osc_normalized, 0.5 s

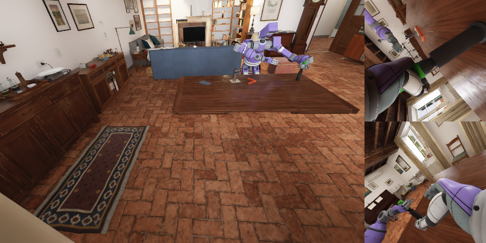R 551 49 996, -20 95 -26, 98 20 0, 70, tips 15 4 124, 21 89 125, 4 90 125, -13 90 121. L 656 356 924, 98 -16 -13, 18 98 9, 0, tips 14 -39 123, 18 -47 124, 7 -40 76, -10 -39 73. Base. Camera 2595 -940 1571, -80 -9 -59, -7 100 -5

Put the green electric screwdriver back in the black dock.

[0.000, 0.000, 0.000, 0.000, 0.000, 0.000, -0.47, 0.000, 0.000, 0.000, 0.000, 0.000, 0.000, 0.000, 0.000, 0.000, 0.000, 0.000, 0.000, 0.003, 0.000, -0.046, 0.000, 0.000, 0.000, 1.00, 0.000, 0.000, 0.000, 0.000, 0.000, 0.000, 0.000, 0.000, 0.000, 0.000, 0.000, 0.000, 0.000, 0.000, 0.000]
